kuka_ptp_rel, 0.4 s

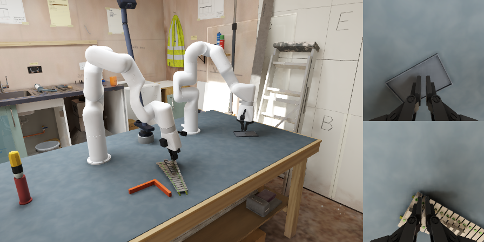R joints 66 8 -23 144 30 25 100, 365 -44 51, -2 20 -98, 100 9 0, 6. L joints 21 1 -60 148 9 36 -112, 345 546 59, 0 -11 -99, -91 -42 5, 9. Camera 1304 -710 613, -75 58 -31, 61 79 -2

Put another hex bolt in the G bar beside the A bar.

R: GRIP(0.0)
L: PTP_REL {A1 1.29, A2 5.36, A3 -3.60, A4 1.29, A5 5.79, A6 -7.90, A7 -4.48}
L: GRIP(9.5)
